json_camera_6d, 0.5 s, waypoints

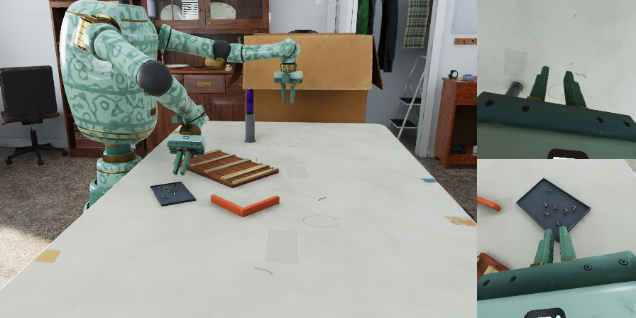R -179 34 1281, -17 82 -54, -97 -6 22, 12. L 212 -253 1809, 1 95 30, 92 10 -37, 26. Base. Camera 458, -1 -95 -30
{"right": {"position": [-0.179, 0.034, 1.281], "rotation": [-0.146, -0.567, -0.811, -0.975, -0.058, 0.216], "gripper": 0.012}, "left": {"position": [0.212, -0.253, 1.809], "rotation": [0.385, -0.283, 0.878, 0.923, 0.104, -0.371], "gripper": 0.026}, "base": [0.000, 0.000, 0.000]}

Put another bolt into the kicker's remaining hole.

{"right": {"position": [-0.188, 0.063, 1.255], "rotation": [-0.144, -0.574, -0.806, -0.974, -0.060, 0.217], "gripper": 0.011}, "left": {"position": [0.212, -0.253, 1.808], "rotation": [0.385, -0.284, 0.878, 0.923, 0.104, -0.371], "gripper": 0.026}, "base": [0.000, 0.000, 0.000]}
